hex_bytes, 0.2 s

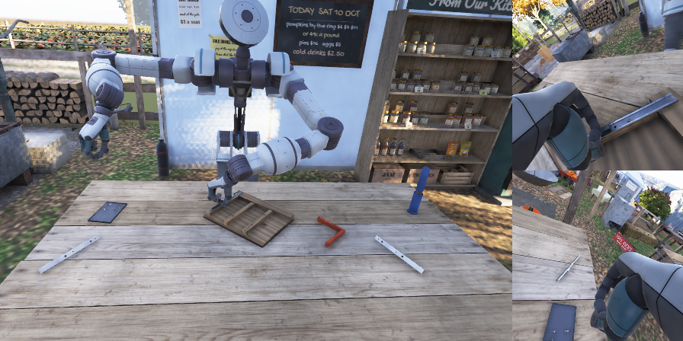R -602 495 1097, 0 100 0, -43 0 -90, 0, tips 24 50 133, 27 67 136, 9 55 89. L -125 715 1136, 0 100 0, 85 0 -52, 0, tips 24 -49 132, 28 -64 134, 9 -53 89. Base. Camera 750, 2 43 90, 100 -5 0

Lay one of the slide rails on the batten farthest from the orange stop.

800800800800800800FFF80080080080080080080080080080180F7FF800800800FFF8008008008008008008008027DE800800800
